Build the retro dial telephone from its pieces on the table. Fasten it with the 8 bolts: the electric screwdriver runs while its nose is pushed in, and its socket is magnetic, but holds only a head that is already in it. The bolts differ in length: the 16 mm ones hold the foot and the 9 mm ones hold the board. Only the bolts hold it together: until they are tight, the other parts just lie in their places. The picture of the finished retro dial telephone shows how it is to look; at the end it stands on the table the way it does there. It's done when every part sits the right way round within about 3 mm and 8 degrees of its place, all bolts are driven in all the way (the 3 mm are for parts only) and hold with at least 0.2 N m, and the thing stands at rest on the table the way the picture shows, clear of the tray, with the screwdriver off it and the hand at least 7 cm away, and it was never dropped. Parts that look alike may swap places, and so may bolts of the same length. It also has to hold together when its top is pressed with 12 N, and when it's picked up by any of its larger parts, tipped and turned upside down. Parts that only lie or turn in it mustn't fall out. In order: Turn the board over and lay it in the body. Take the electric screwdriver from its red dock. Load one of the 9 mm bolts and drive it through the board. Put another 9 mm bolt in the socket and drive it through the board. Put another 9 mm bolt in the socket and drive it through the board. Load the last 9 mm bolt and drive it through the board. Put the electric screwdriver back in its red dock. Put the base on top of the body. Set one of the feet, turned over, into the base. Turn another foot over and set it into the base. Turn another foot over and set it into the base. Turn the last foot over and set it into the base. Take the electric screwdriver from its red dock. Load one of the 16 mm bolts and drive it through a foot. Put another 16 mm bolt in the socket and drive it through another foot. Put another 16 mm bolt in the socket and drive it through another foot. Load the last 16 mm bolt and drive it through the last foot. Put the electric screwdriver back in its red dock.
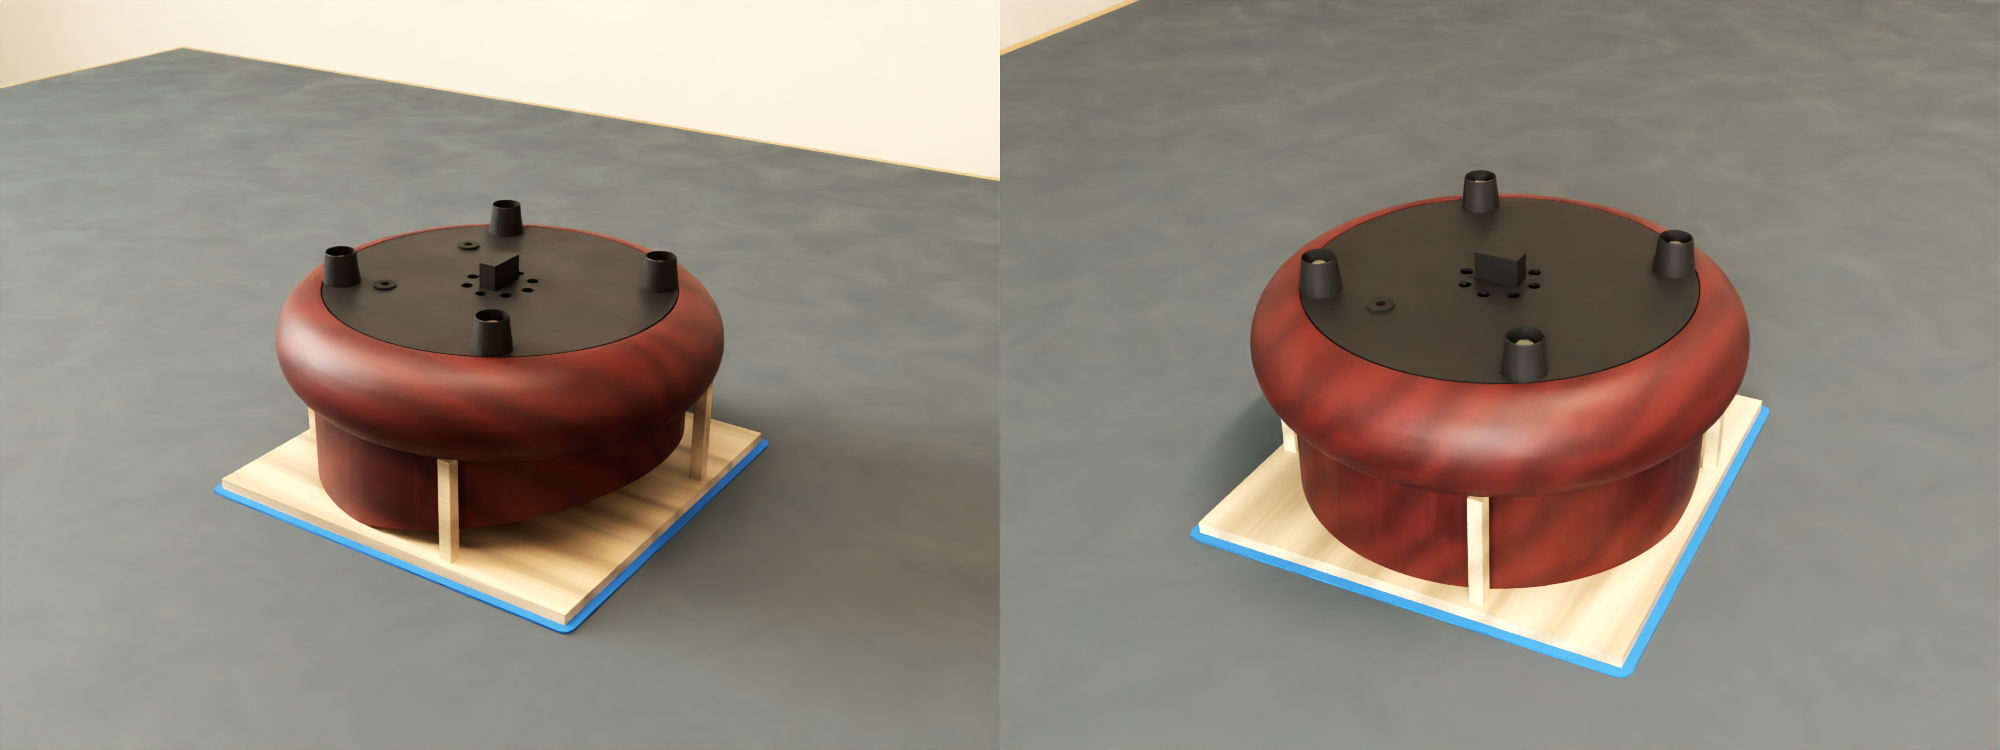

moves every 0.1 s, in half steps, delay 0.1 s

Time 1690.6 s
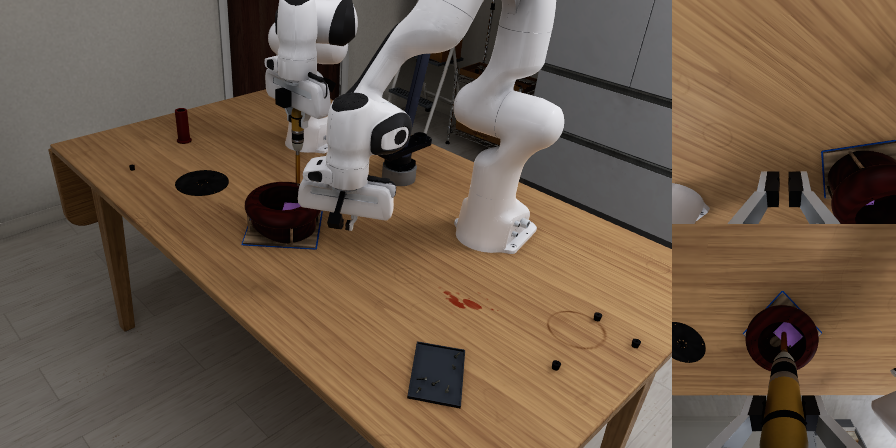C532 R483646592500600499566500425030e487550704 L512680530500600503403499523007e586551574

R506526501 L566514418500484500500
R504526502 L568514417499486498500
R504526502 L568514417499486498500
R504524502 L568516417500484500500
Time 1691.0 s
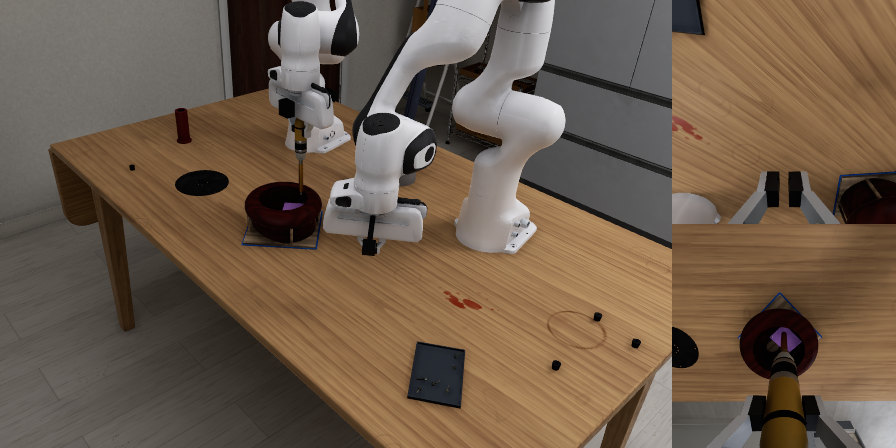C532 R484652592500600499566499425030e486551701 L526683513500600504401499513007e587551569

R504526502 L569518418500484500500
R502522503 L569522421502486499500
R502514503 L568524424500486497500
L571526427499486498500
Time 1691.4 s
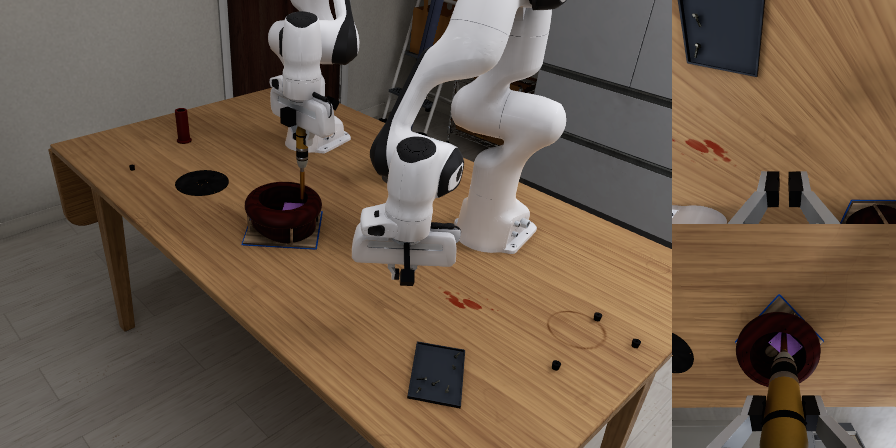C532 R485657593500600499566499425030e485551698 L540687495500600505400499502007e587553561

R500498500 L573528431500488500500
L574532435500490500500
L568534444
L558534457
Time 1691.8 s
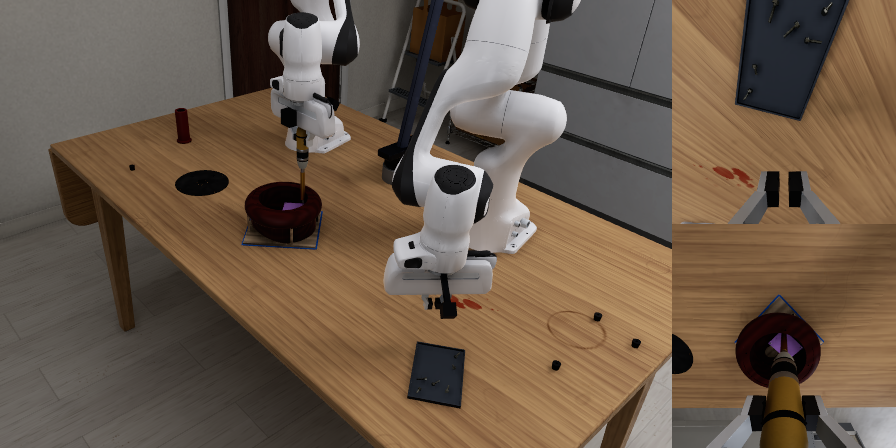C532 R485658593500600499566499425030e485551698 L555693481499600505400500494007e588556550

L536532475
L517530490
L505518496
hold
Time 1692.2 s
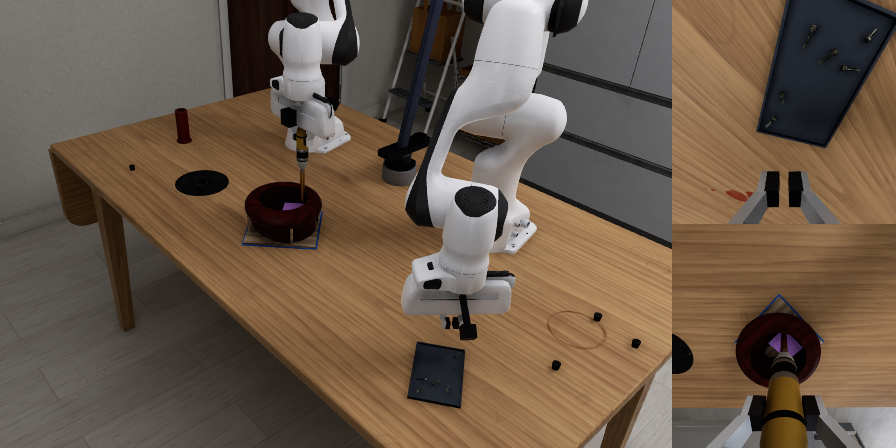C532 R485658593500600499566499425030e485551698 L562700476500600505400500494007e588560542

hold
hold
hold
hold
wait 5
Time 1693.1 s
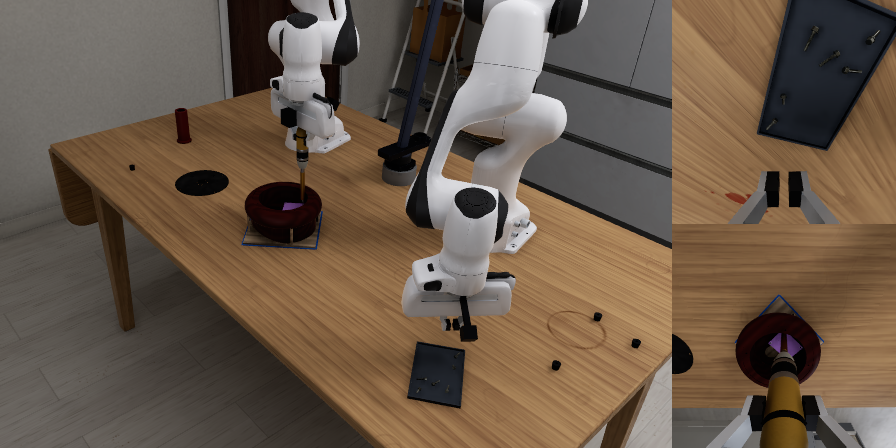C532 R485658593500600499566499425030e485551698 L562700476500600505400500494007e587560542

hold
hold
hold
hold
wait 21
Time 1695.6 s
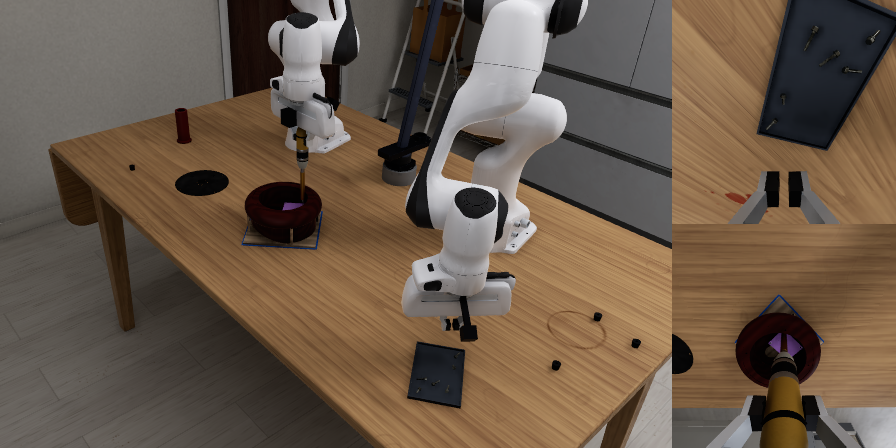C532 R485658593500600499566499425030e485551698 L562700476500600505400500494007e587560542

hold
hold
hold
hold
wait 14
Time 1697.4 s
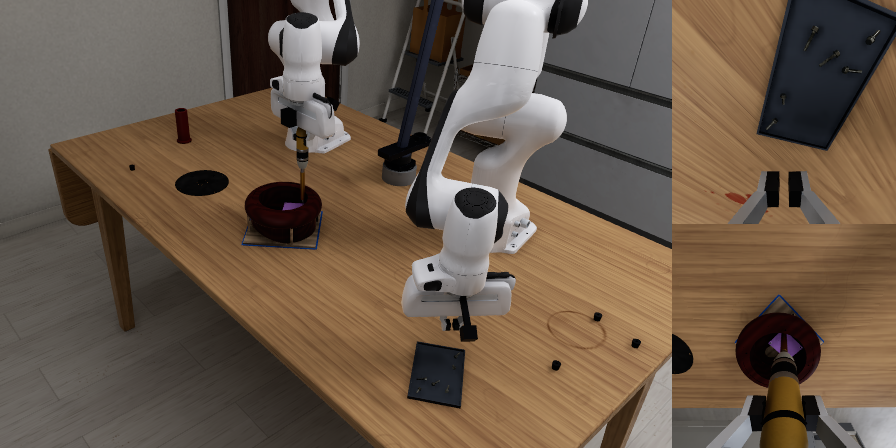C532 R485658593500600499566499425030e485551698 L562700476500600505400500494007e587560542

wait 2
R498502501
R498504501
R498506501
R501504502
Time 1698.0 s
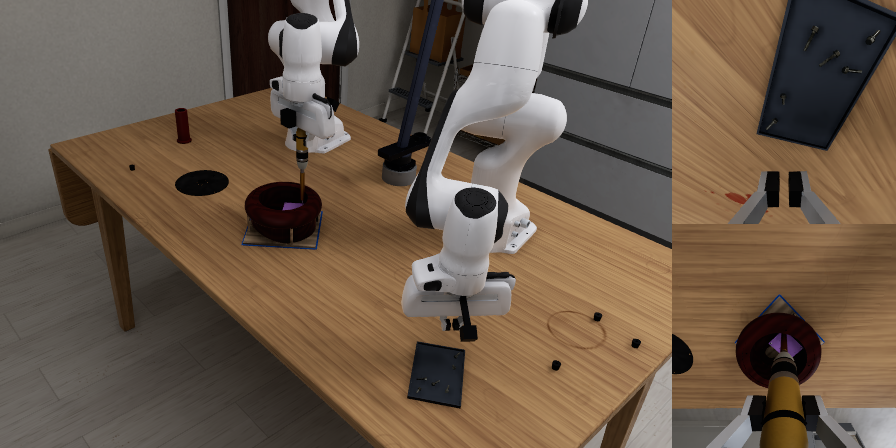C532 R485658593500600499566499425030e485551698 L562700476500600505400500494007e587560542

hold
hold
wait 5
R500500500
R500502500
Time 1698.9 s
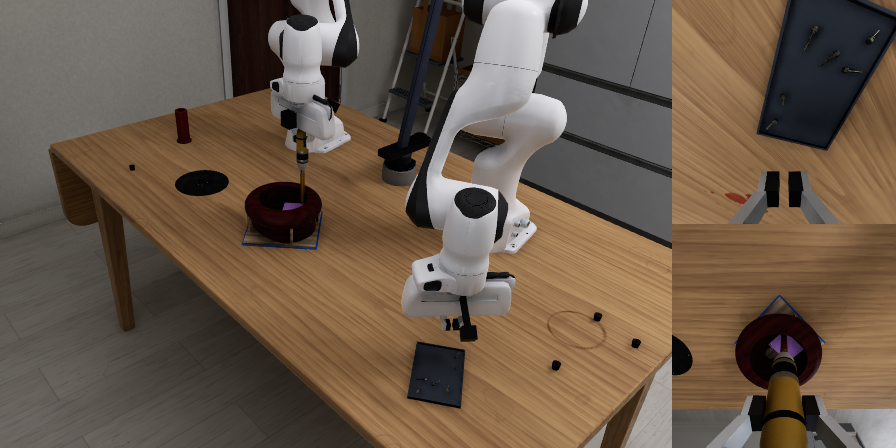C532 R485659593500600499566499425030e485551698 L562700476500600505400500494007e587560542

hold
hold
R500500500
hold
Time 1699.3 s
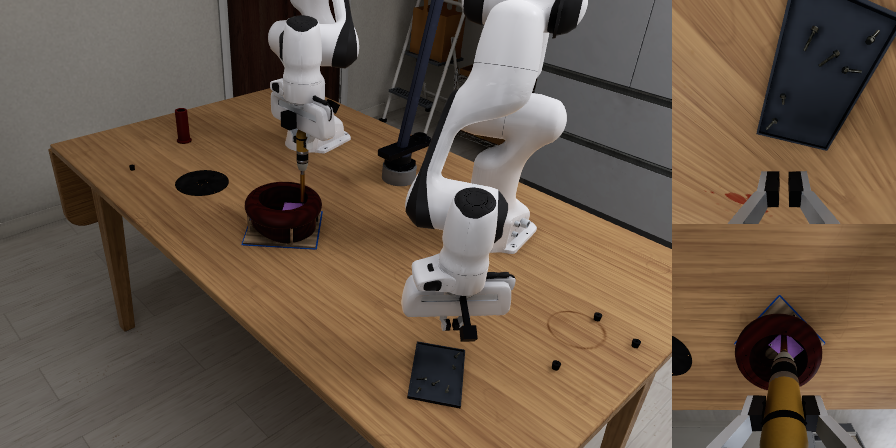C532 R485659593500600499566499425030e485551698 L562700476500600505400500494007e587560542

R500502500
hold
hold
R500500500
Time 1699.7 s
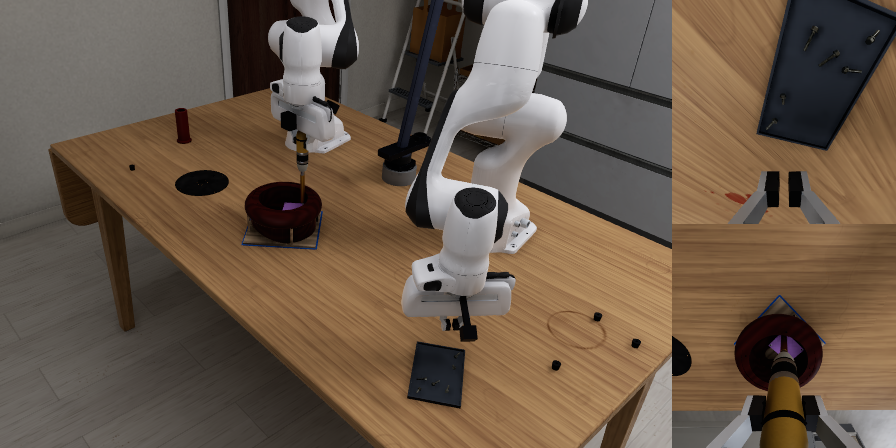C532 R485660593500600499566499425030e484551697 L562700476500600505400500494007e587560542

hold
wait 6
R499500498
R496500498
hold
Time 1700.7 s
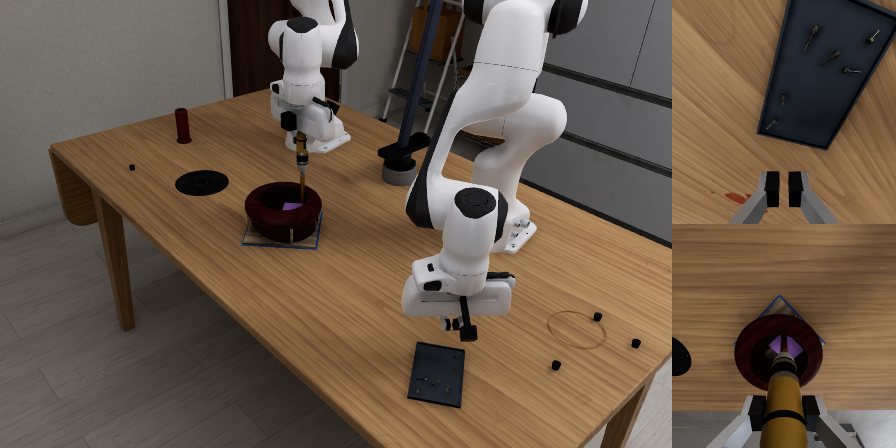C532 R485660593500600499566499425030e484551697 L562700476500600505400500494007e587560542

R500498497
R504498499500500503500
R504500502
R504500505
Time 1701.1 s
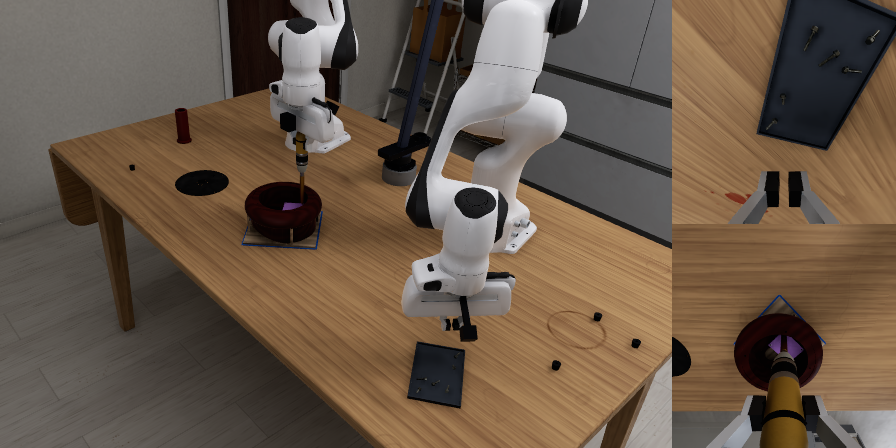C532 R485660593500600499566500425030e484552697 L562700476500600505400500494007e587560542

R498500504
R497498502
R494500499
R498500497
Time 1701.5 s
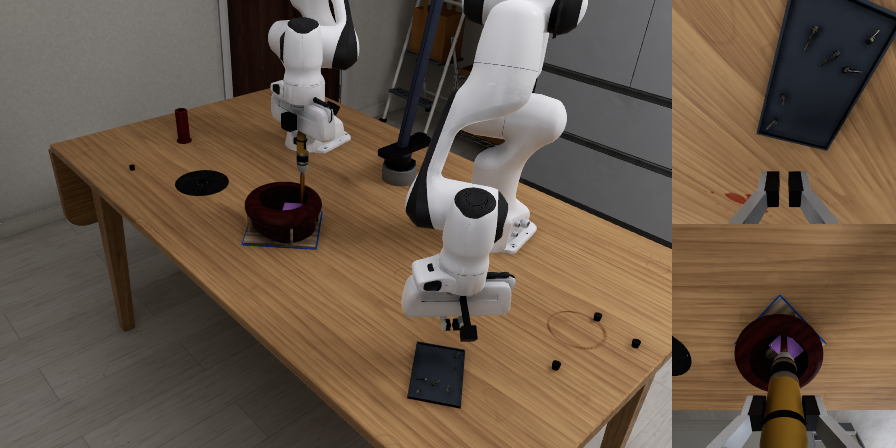C532 R485660593500600499566499425030e484551697 L562700476500600505400500494007e587560542

R499500496
R502498496
R503500500
R502500503
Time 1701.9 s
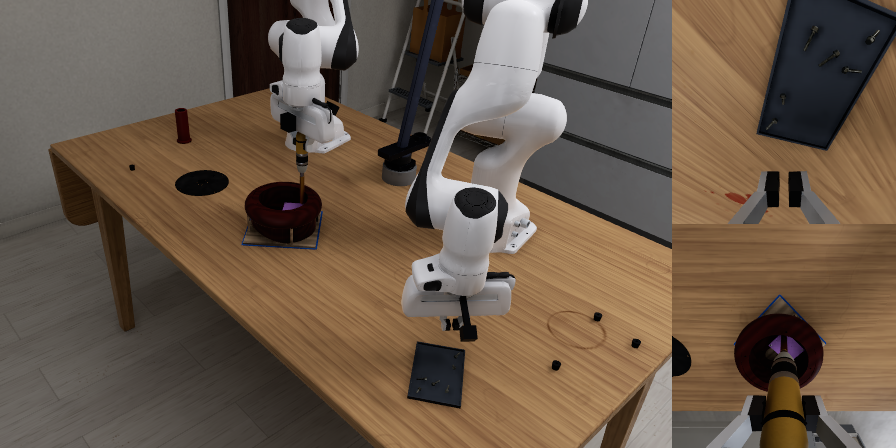C532 R485660593500600500566500425030e484552696 L562700476500600505400500494007e587560542

hold
R497500502
hold
R497500500
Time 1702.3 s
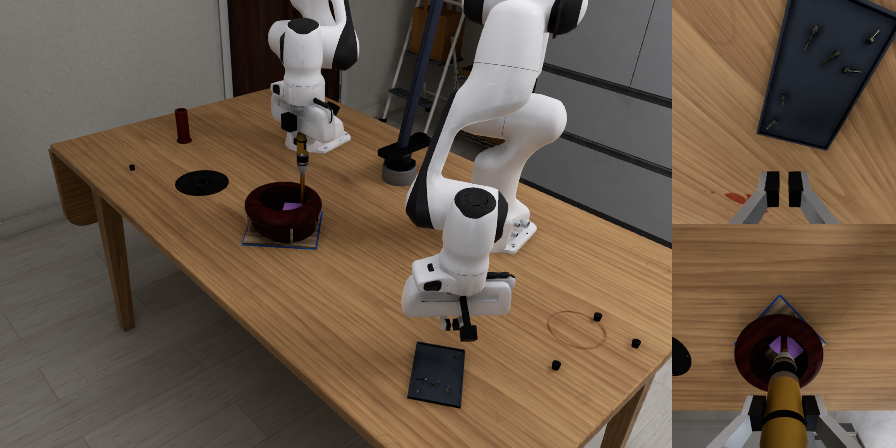C532 R485661593499600499566500425030e484551697 L562700476500600505400500494007e587560542

hold
hold
R500500500
hold
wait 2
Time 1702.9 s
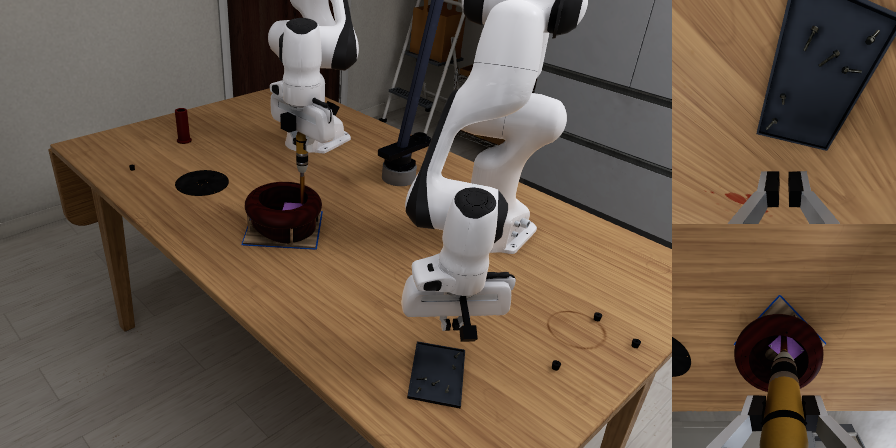C532 R485661593500600499566499425030e484551697 L562700476500600505400500494007e587560542

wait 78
R500502500
R500506500
R500508500
R500508500
hold
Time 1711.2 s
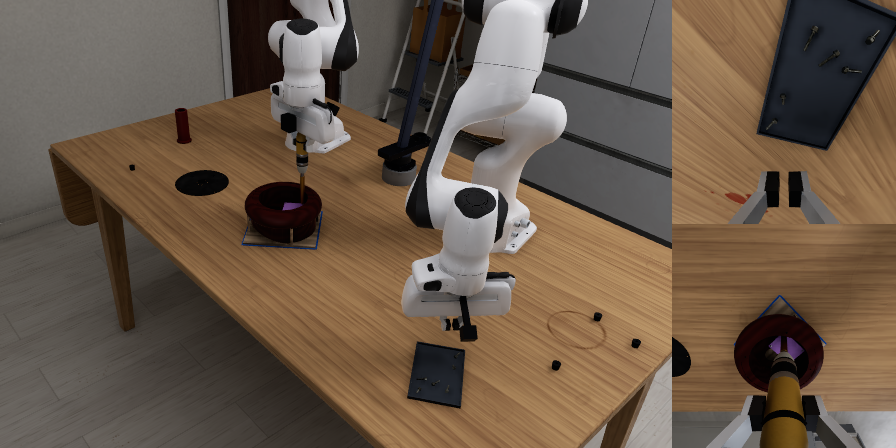C532 R485661593500600499566500425030e484552697 L562700476500600505400500494007e587560542

R500508500
hold
hold
hold
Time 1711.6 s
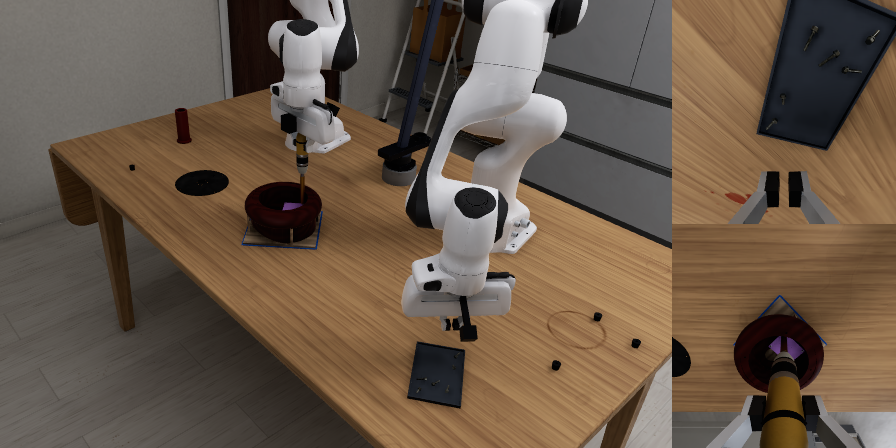C532 R485661593500600500566500425030e484552696 L562700476500600505400500494007e587560542

hold
hold
hold
R498508501 L499502498
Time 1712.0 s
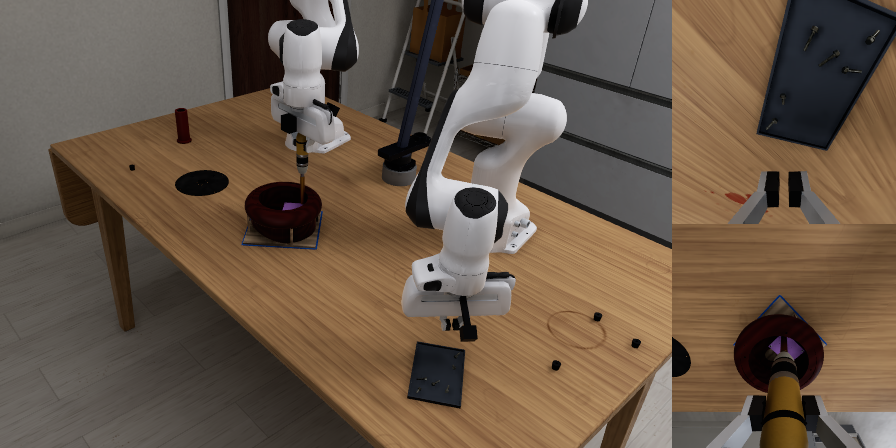C532 R485661593500600499566500425030e484552696 L562700476500600505400500494007e587560542

L500512487500498500500
L501526472
R500508500 L504536462500496500500
L504540459500496500500
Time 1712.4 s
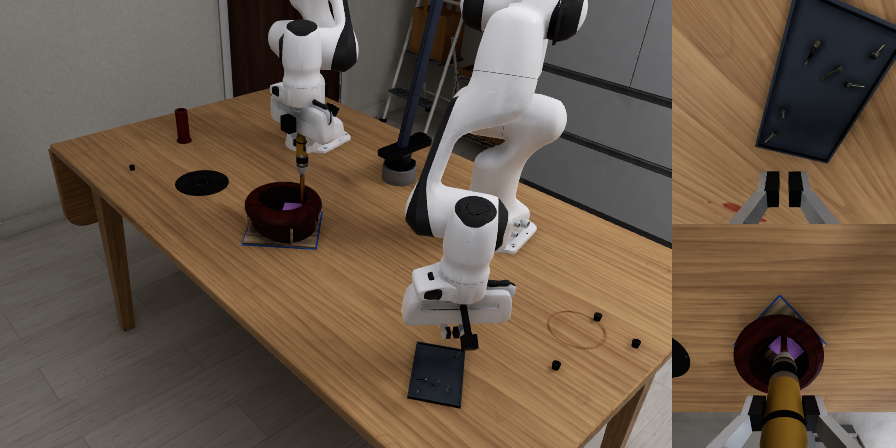C532 R485661593500600499566500425030e484552696 L562704472500600505400500493007e587562538

L503534468
L502528479500498500500
L500520490
R500508500 L500518497
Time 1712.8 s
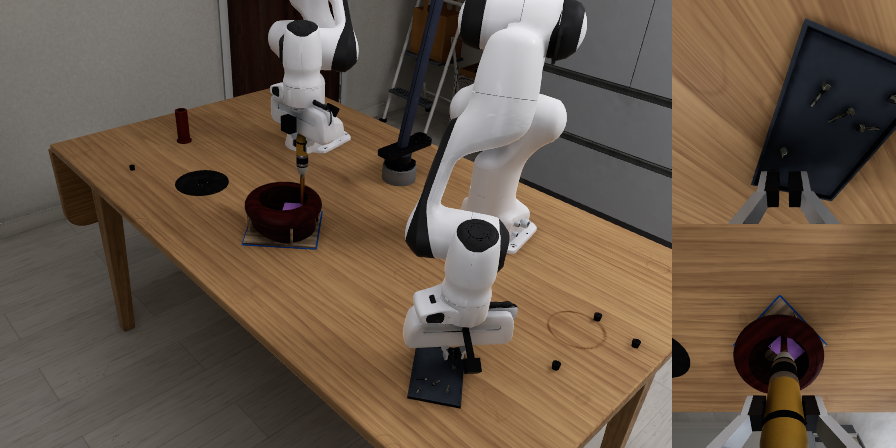C532 R485662593500600499566500425030e484552696 L563710466500600506400500491007e585568530

L500512500
L498510501
L500506500
R498508501 L500502500
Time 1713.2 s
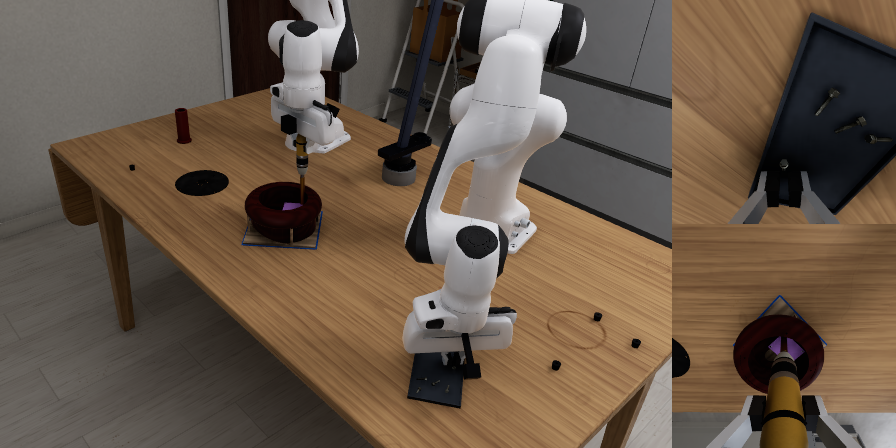C532 R485662593500600500566500425030e484552696 L563713466500600505400500490007e584570528

hold
hold
hold
hold
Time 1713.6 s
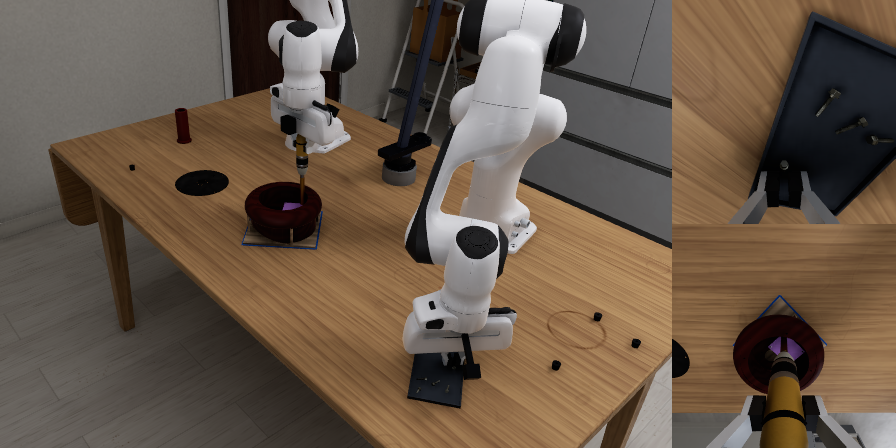C532 R485662593500600499566500425030e484552696 L563713466500600505400500491007e584570528

hold
hold
R500508500 L500502500
hold
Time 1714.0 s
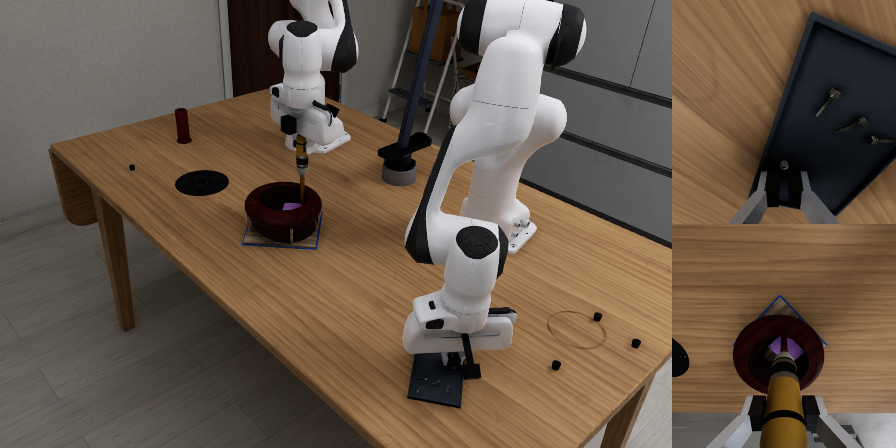C532 R485662593500600499566500425030e484552696 L563713466500600505400500491007e584570528

L500502500
hold
L500502500
hold
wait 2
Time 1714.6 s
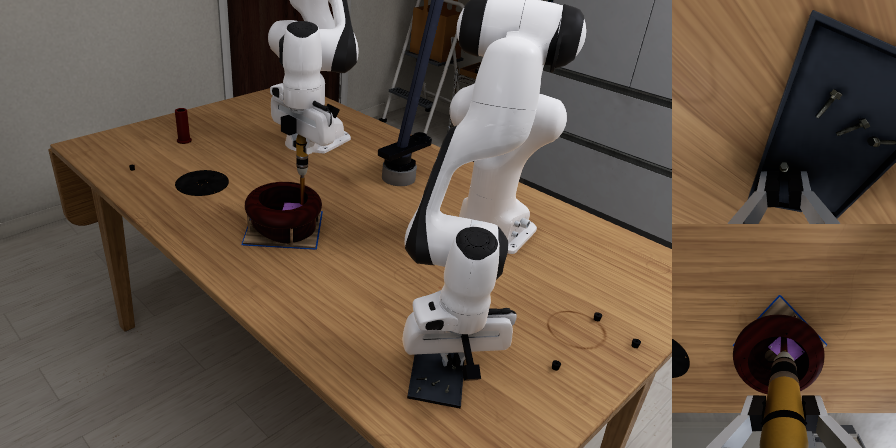C532 R485662593500600500566500425030e483552696 L563713466500600505400500491007e584571528

hold
hold
L500500500500500500493
hold
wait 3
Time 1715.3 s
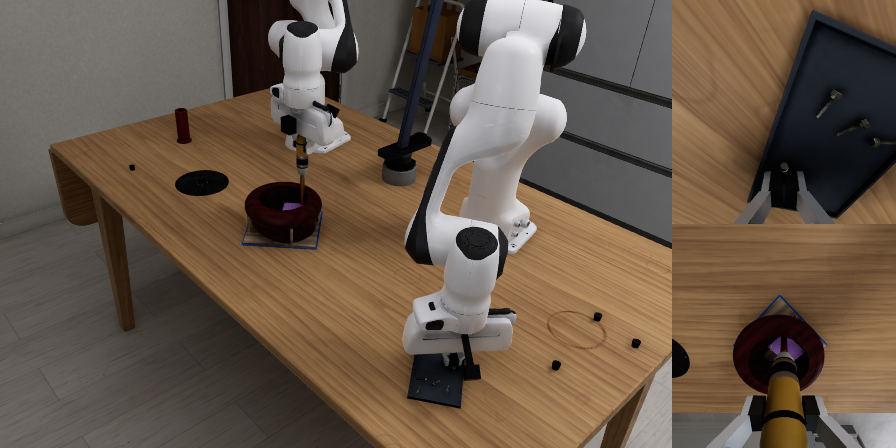C532 R485662593500600500566500425030e483552696 L563713466500600505400500491002e584571528

hold
hold
hold
hold
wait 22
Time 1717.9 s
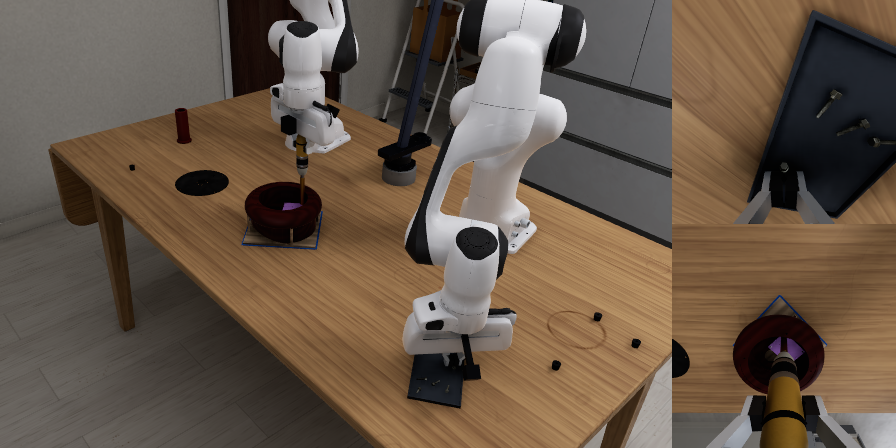C532 R485662593500600500566500425030e483552696 L563713466500600505400500491002e584571528

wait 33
R498508501
R498510501
hold
R500510500
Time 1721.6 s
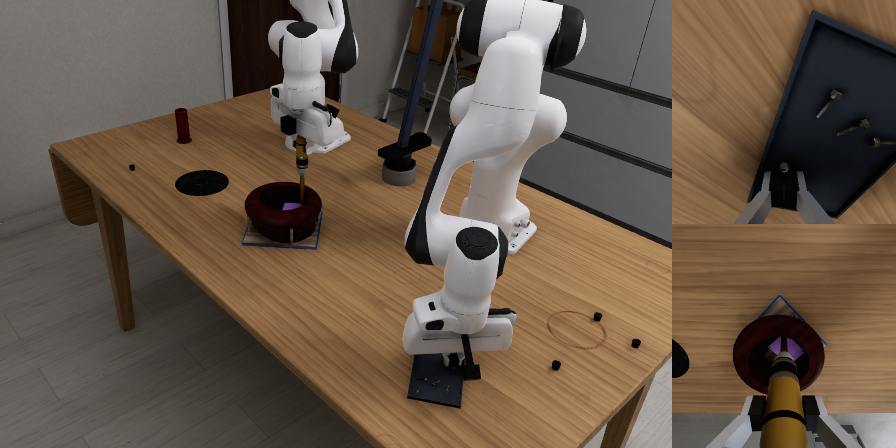C532 R485662593500600499566500425030e483552696 L563713466500600505400500491002e584571528

hold
R501512502
hold
hold
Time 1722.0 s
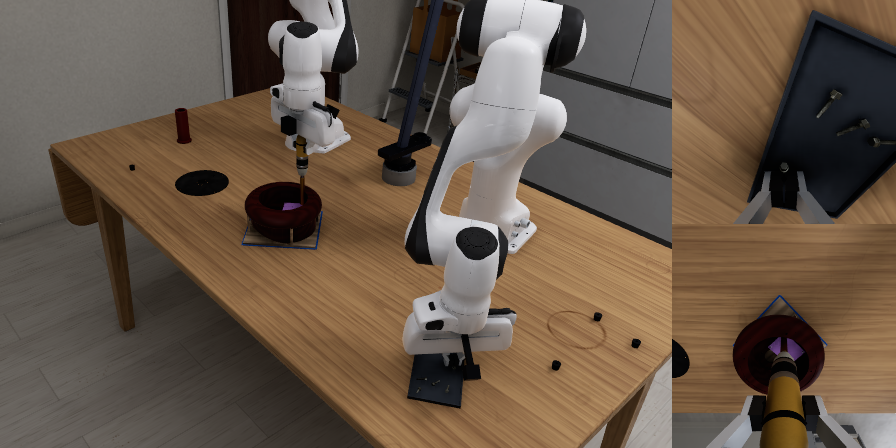C532 R485662593500600500566500425030e483552695 L563713466500600505400500491002e584571528

R498510501
hold
R498512501
hold
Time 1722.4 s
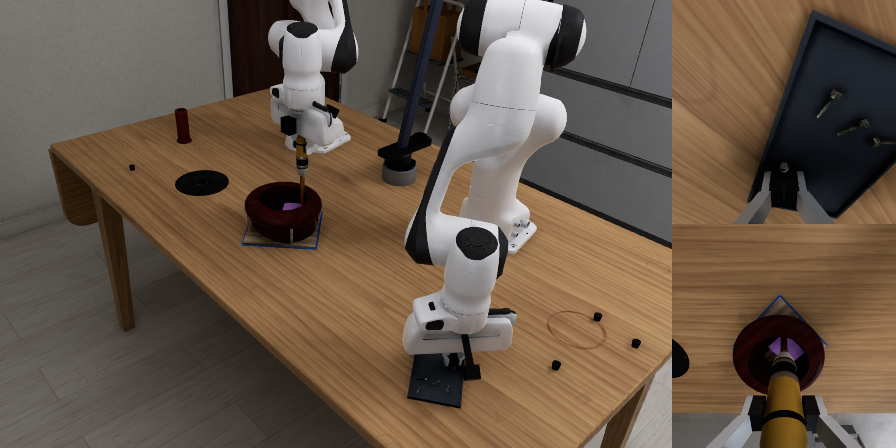C532 R485662593500600500566500425030e483552695 L563713466500600505400500491002e584571528

hold
hold
hold
hold
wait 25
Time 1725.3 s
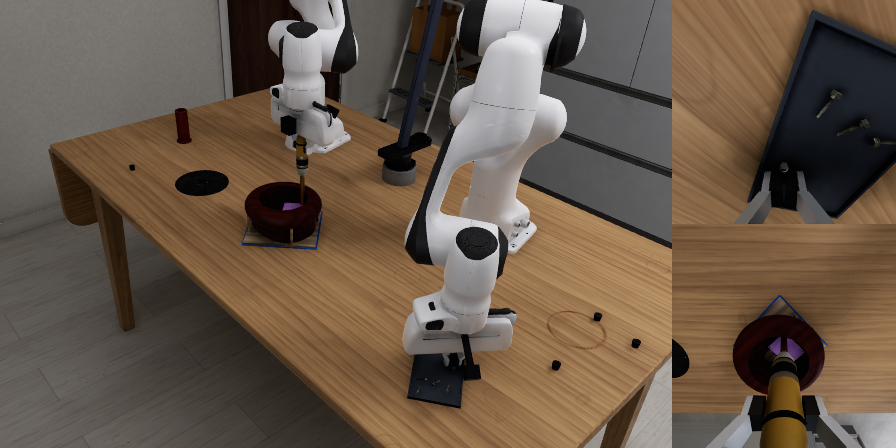C532 R485662593500600500566500425030e483552695 L563713466500600505400500491002e584571528

hold
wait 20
L500498500
L498484501
L496466508500496500500
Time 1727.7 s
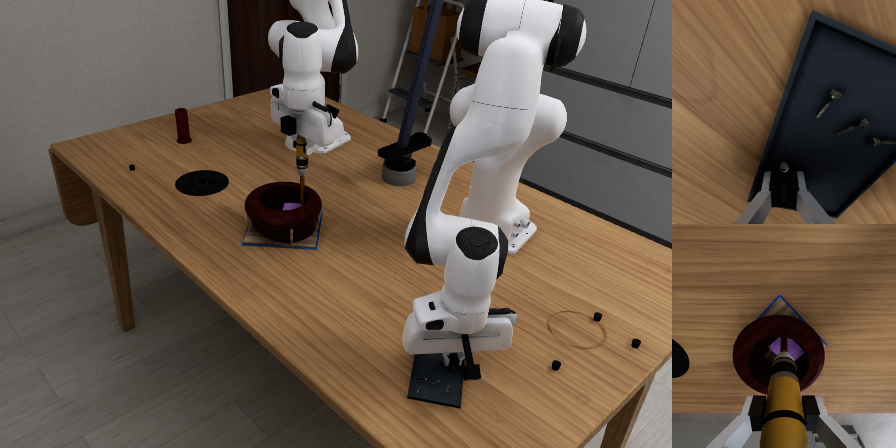C532 R485662593500600500566500425030e483552695 L563713466500600505400500490002e584571528

L486456521504484502500
L476456535511468504500
L468458541516448505500
L466460545523430508500
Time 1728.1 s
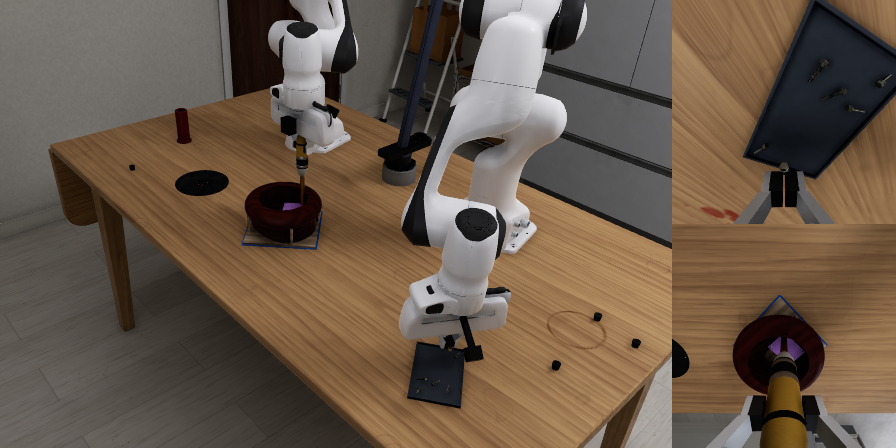C532 R485662593500600500566500425030e483552695 L559704471496600509404499474002e586565534

L464464549528422507500
L464468549531420504500
L463470550534422499500
L464472552538422497500
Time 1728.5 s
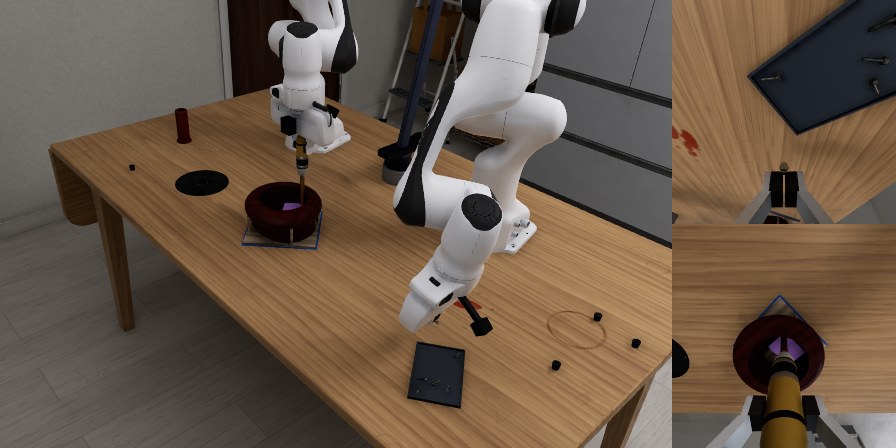C532 R485662593500600500566500425030e483552695 L552697482484596522433506426002e587560542

L464472552539424496500
L462474553541426494500
L460476553543428490500
L461476554546428488500
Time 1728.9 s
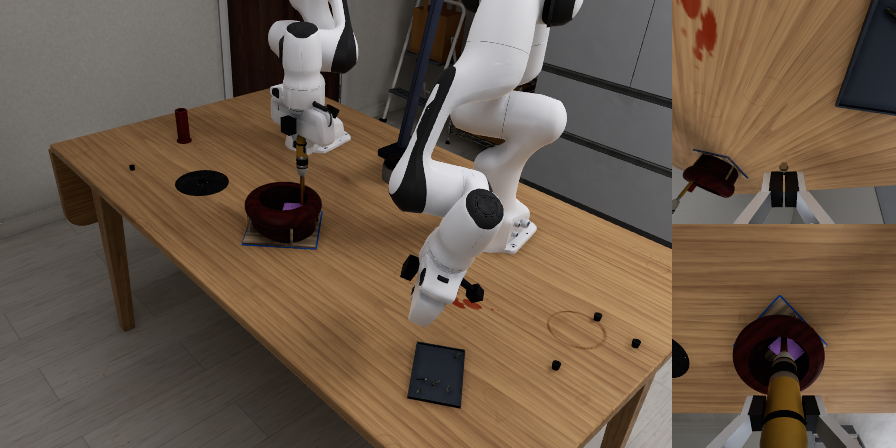C532 R485662593500600500566500425030e483552695 L544691493471589536482532407002e587558547

L461478554549430486500
L461478554552434483500
L461482554554438479500
L461482552554438479500
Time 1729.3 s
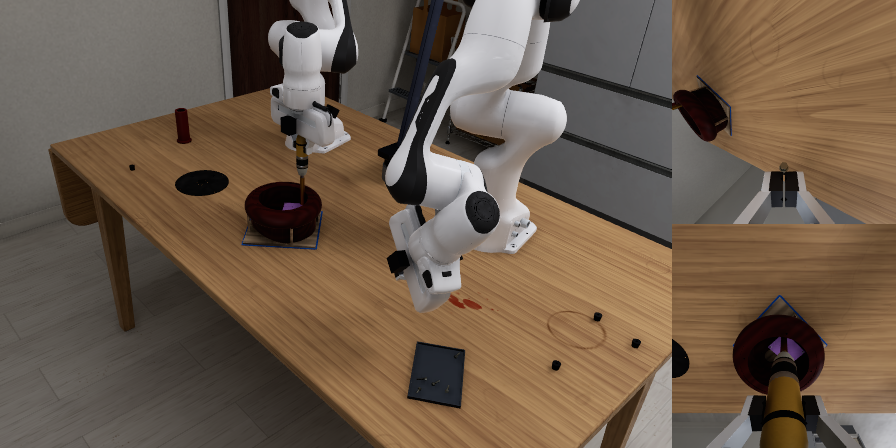C532 R485662593500600500566500425030e483552695 L536687504460578548532561428002e587556550

L462484553556440475500
L462484553558444474500
L461486554560448473500
L461486554561450472500
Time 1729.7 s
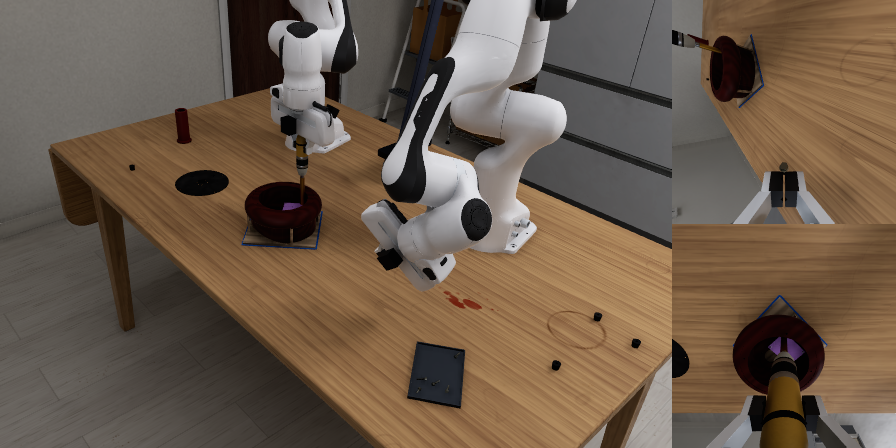C532 R485662593500600500566500425030e483552695 L528683515450565558567571478002e586556552

L459488556564454469500
L459488556566456468500
L461490554566460465500
L461492554566464465500
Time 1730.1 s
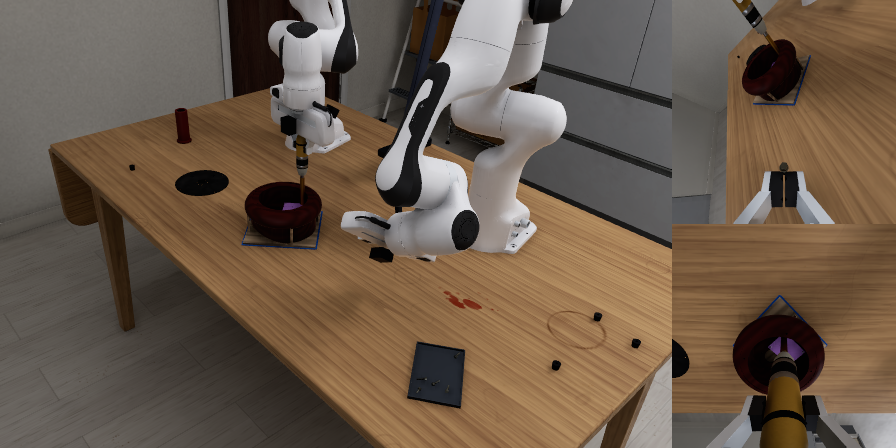C532 R485662593500600500566500425030e483552695 L519681527443548566580550533002e584557551

L460494553568468464500
L460494550563472468500
L462494546543482478500
L465498544524492489500
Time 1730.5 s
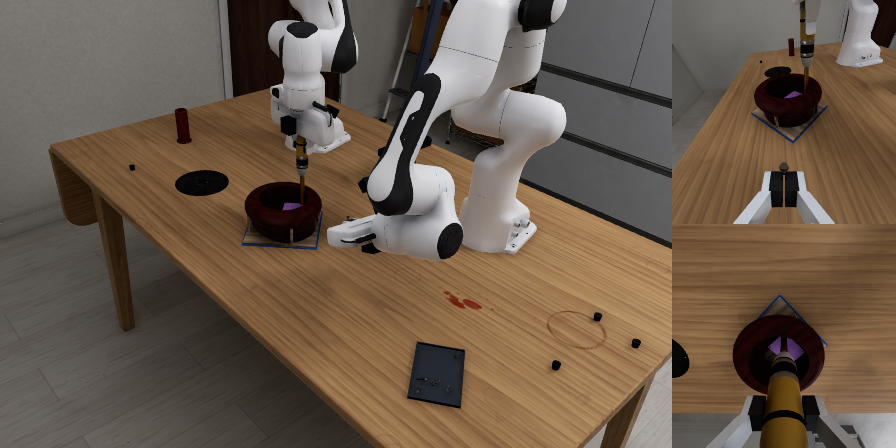C532 R485662593500600500566500425030e483552695 L511679538437532571576506565002e581559548

L474502535509498496500
L481504524
L483504518
R500510503 L486506518
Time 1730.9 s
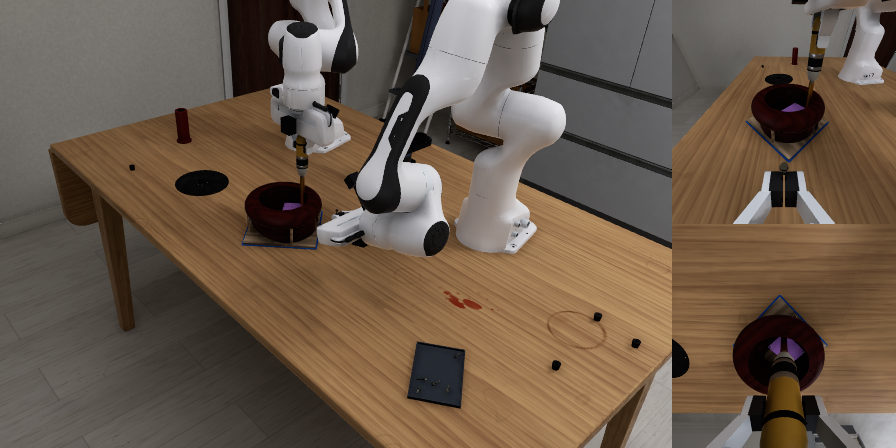C532 R485662593500600500566500425030e483552695 L506680545437529572575499566002e578559549

R498496501 L491506512
R497480500
R496466498
R496458498
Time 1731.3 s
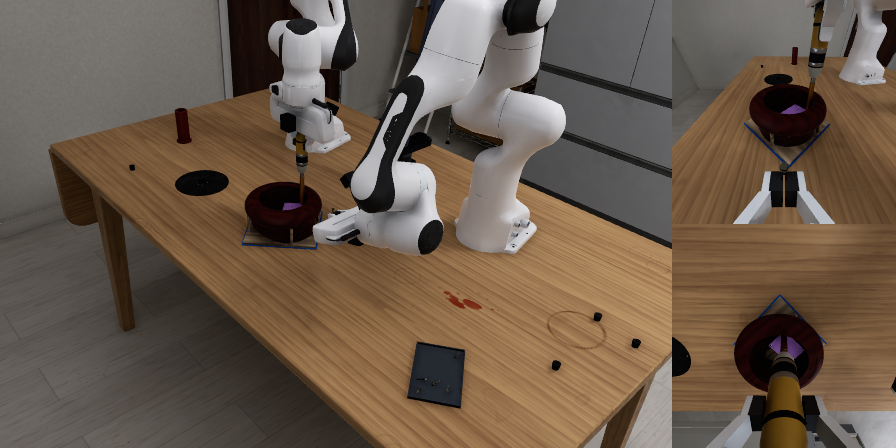C532 R484660593500600499566500425030e484552697 L504681547437529572575499566002e577560549

R498454497
R498456497
R498454494
R501454492
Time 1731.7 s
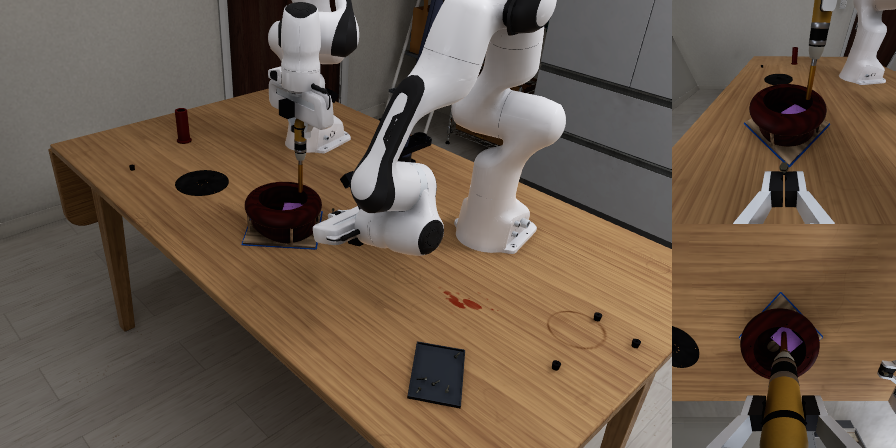C532 R484651592499600499566500425030e486551701 L504680547437529572575499566002e577560549

R506446478
R514438462
R523434440
R532434426
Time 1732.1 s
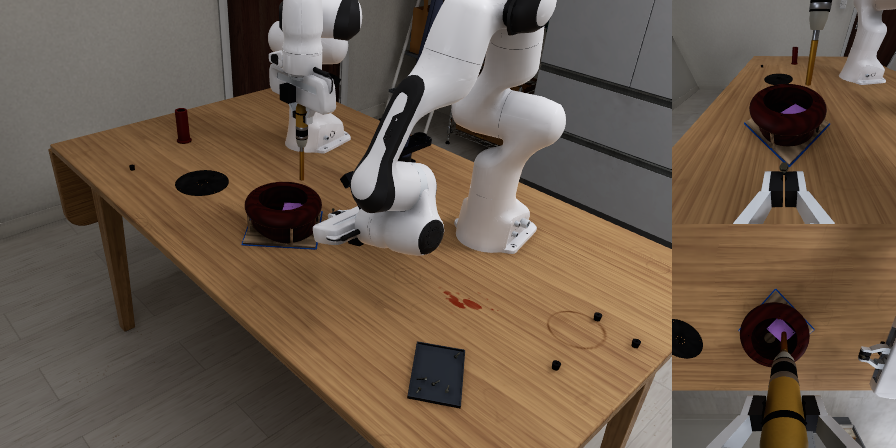C532 R485639587499600499566500425030e486551702 L504680547437529572575499566002e577560549

R537442415
R539450411
R542462409
R543472408
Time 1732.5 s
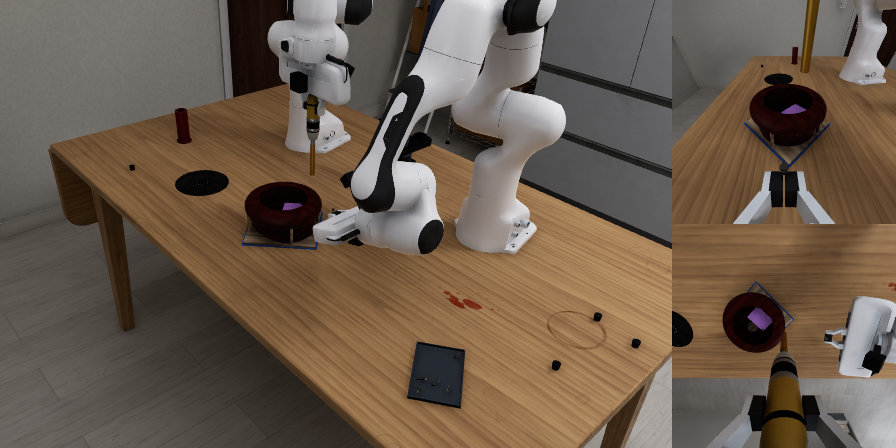C532 R493628569499600500566501425030e481554689 L504680547437529572575499566002e577560549

R543490408
R541508412
R532522436
R520528460
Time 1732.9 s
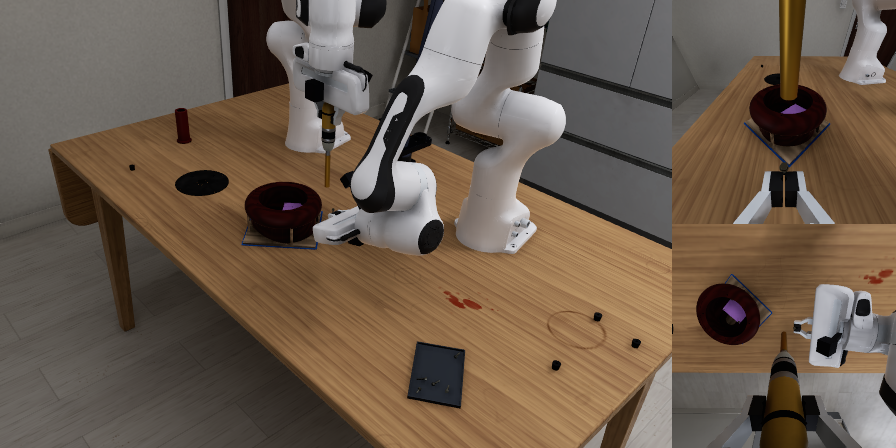C532 R501627550499600500566501425030e478564669 L504680547437529572575499566002e577560549

R508524481
R502524493
R500520500
R500520500
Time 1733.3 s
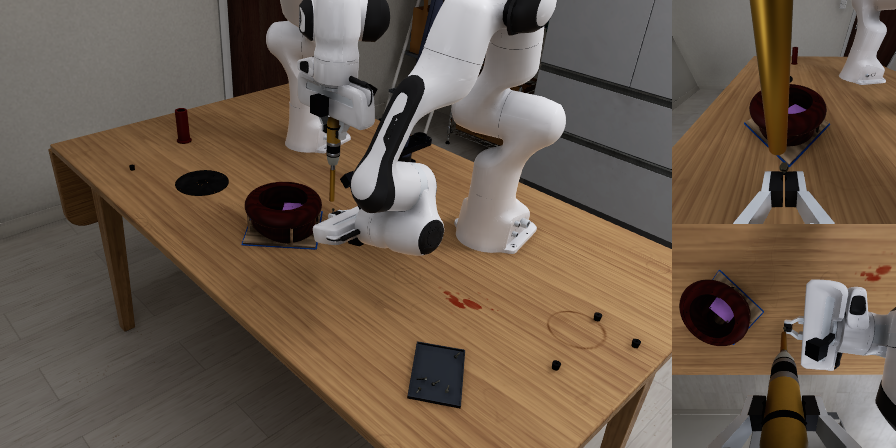C532 R503632547499600499566500425030e478568664 L504680547437529572575499566002e577560549

R500512500
hold
hold
hold
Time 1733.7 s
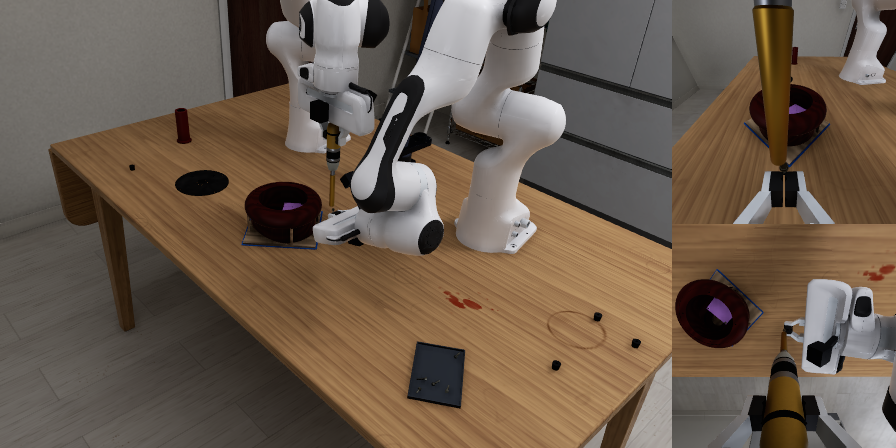C532 R503635547499600499566500425030e478568663 L504680547437529572575499566002e577560549

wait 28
R500500500
R503504500
R504508502
R505510504
